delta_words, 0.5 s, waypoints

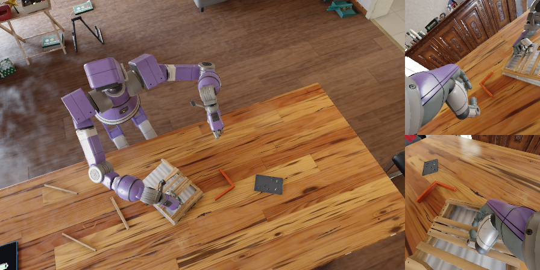R -247 1578 630, 9 77 64, 68 42 -60, 3, tips 18 33 106, 18 58 108, 7 45 63, -10 43 56. L -37 1374 875, 0 100 0, -34 0 94, 12, tips 17 -28 106, 18 -67 108, 6 -43 74, -10 -40 66. Base. Camera 2397, -6 84 53, 100 7 0

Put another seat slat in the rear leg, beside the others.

R right 0 open 3t500498500i500502500m500500500r500500500 L open 1t500500500i500500500m500499501r500500500
